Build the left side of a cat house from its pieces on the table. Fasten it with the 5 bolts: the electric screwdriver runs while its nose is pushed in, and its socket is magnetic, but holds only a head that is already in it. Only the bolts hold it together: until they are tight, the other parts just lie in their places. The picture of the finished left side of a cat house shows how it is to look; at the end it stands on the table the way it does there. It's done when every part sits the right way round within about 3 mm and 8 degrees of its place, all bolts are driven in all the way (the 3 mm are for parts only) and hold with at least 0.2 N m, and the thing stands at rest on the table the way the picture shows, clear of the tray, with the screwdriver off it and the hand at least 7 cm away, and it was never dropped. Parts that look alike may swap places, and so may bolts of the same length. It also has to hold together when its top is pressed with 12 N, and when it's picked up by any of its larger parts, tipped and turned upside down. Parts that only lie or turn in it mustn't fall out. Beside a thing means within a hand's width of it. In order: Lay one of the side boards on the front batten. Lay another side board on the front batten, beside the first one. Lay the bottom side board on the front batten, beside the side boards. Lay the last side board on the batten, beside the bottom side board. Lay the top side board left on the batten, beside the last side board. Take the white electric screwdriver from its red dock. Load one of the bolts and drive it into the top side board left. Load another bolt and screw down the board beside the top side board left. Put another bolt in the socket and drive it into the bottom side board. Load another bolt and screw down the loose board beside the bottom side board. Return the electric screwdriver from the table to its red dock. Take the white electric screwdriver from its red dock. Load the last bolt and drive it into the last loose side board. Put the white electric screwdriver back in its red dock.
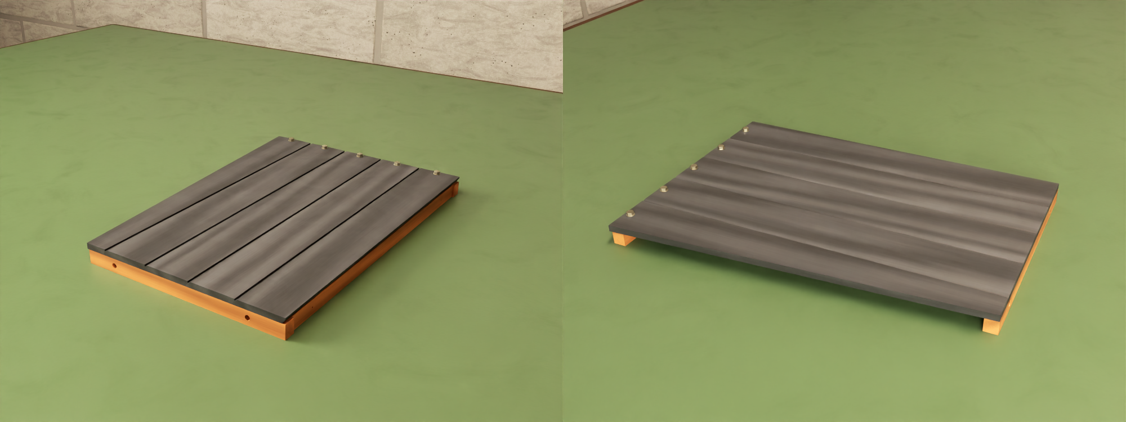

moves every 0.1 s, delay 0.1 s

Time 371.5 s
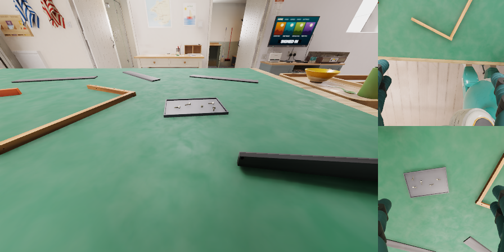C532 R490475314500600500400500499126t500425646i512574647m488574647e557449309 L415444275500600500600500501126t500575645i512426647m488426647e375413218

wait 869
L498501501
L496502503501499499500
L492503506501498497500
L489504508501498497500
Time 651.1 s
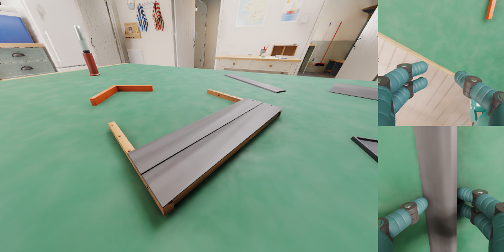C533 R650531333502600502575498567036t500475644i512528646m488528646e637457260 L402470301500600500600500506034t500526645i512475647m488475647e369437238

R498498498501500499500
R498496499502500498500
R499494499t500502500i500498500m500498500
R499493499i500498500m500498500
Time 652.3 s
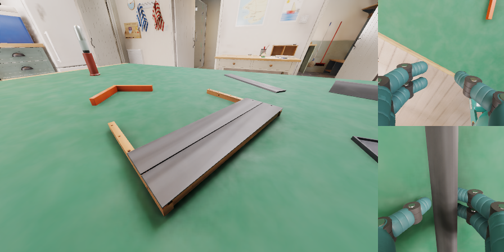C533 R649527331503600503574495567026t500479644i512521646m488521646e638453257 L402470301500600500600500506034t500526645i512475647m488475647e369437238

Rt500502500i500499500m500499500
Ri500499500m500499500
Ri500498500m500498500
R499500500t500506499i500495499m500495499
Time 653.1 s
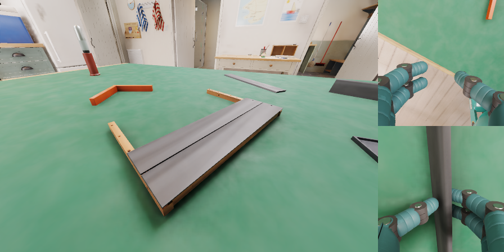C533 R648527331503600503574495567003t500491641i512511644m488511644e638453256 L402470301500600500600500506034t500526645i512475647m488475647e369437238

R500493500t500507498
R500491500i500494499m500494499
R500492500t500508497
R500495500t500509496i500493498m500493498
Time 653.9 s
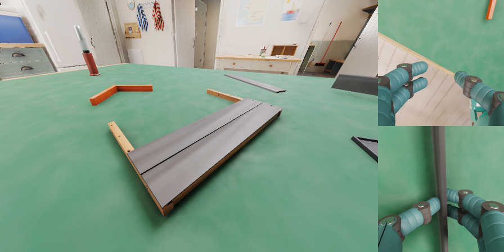C533 R648523331503600503574495567001t500492643i512510645m488510645e638452256 L402470301500600500600500506034t500526645i512475647m488475647e369437238

hold
Rt500510495m500492497
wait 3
R500497500
R499489500t500511495
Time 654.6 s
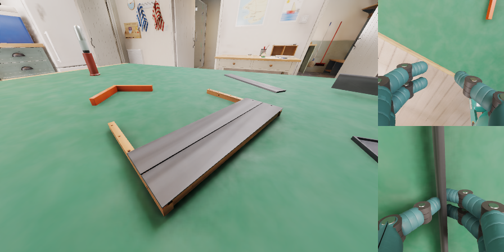C533 R648523331503600503574495567001t500492643i512510645m488510645e638452256 L402470301500600500600500506034t500526645i512475647m488475647e369437238

R496481499500499500500
R488474498499496500500
R476474497498492499500i500491497m500491497
R462483495497488499500
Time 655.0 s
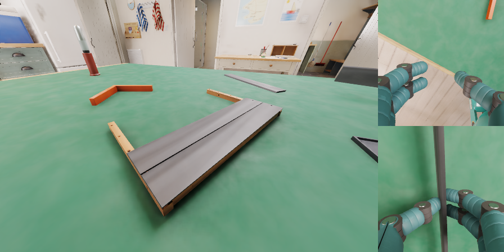C533 R644514330503600503572496570000t500493643i512510645m488510645e638449254 L402470301500600500600500506034t500526645i512475647m488475647e369437238

R453493494496485499500
R449499493496484499500i500490496m500490496
R448500493496483499500
R448500493496483500500
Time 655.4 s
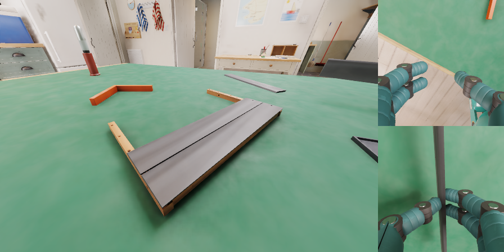C533 R624511327506600498554498584000t500493643i512510645m488510646e638449256 L402470301500600500600500506034t500526645i512475647m488475647e369437238

R449500492495484500500e495505516
R448499492495484499500
R448498493496484499500
R449499493496483500500
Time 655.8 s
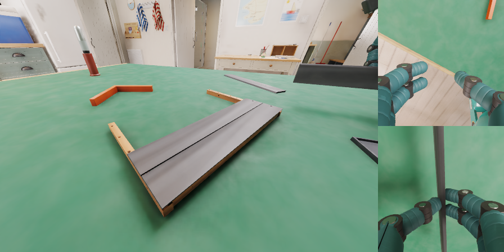C533 R601511323509599494532503595000t500493643i512510645m488510646e635453264 L402470301500600500600500506034t500526645i512475647m488475647e369437238

R450498493496483500500
R450497493495484500500
R449497494495484500500
R448499493495484500500e475510535
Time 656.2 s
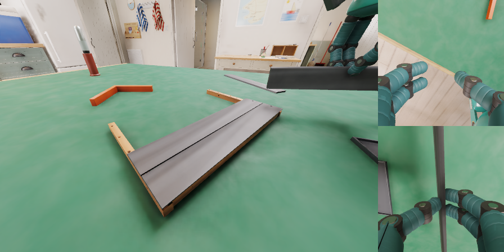C533 R580510320511599490507509599000t500493643i512510645m488510646e627459278 L402470301500600500600500506034t500526645i512475647m488475647e369437238

R448500492495484501500e472501534
R449499492495484501500e470496532 Le500500500
R450498492495484501500e467493530
R449500493495484502500e463489529
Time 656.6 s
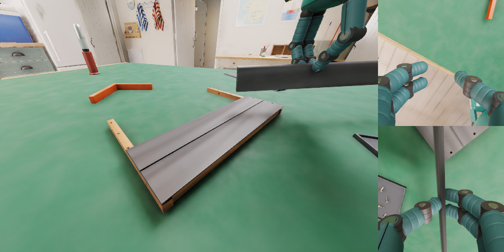C532 R559510317514598486485516598000t500493643i512510645m488510646e615458292 L403471305500600501600500504034t500526645i512475647m488475647e369437243

R448501493494484502500e460492529
R448499493494484502500e457491527 Le500502501
R448498493495484501500t500511495m500490496e454492523
R448496493496484501500 Le500497499
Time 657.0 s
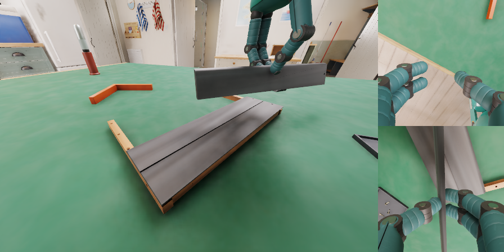C532 R536510314516597481461524589000t500493643i512510645m488510646e596455304 L403471305500600500600500504034t500526645i512475647m488475647e369437243

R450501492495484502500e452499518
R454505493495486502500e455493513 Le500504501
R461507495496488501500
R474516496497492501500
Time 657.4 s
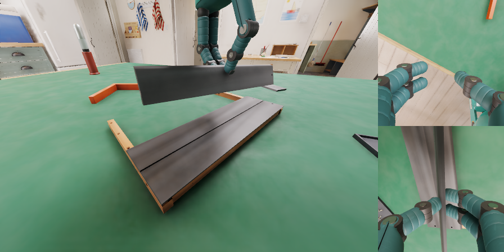C532 R515511311519596478442529576000t500493643i512510645m488510646e575453310 L403471305500600501600500504034t500526645i512475647m488475647e369438243

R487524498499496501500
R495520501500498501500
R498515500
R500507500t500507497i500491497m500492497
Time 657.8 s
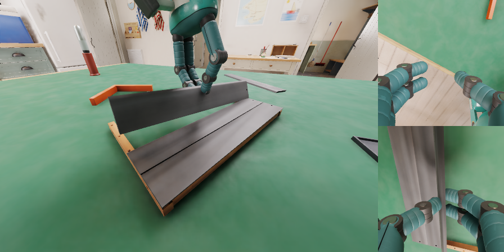C533 R508518308520595478436530571000t500498640i512506644m488506644e570457309 L402470301500600500600500505034t500526645i512475647m488475647e369437238

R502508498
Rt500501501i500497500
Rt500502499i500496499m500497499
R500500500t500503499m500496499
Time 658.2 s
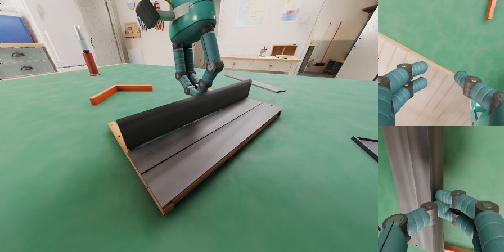C533 R508520308520595478436530571000t500502639i512501643m488501642e570458309 L402470301500600500600500506034t500526645i512475647m488475647e369437238

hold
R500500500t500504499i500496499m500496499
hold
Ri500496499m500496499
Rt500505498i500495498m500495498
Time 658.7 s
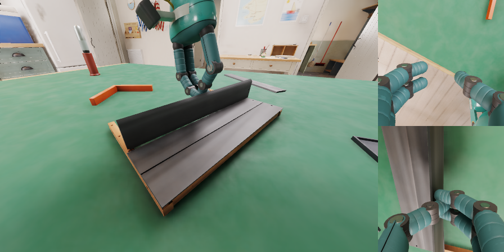C533 R508520308520595478436530571000t500503640i512500643m488500643e570458309 L402470301500600500600500506034t500526645i512475647m488475647e369437238

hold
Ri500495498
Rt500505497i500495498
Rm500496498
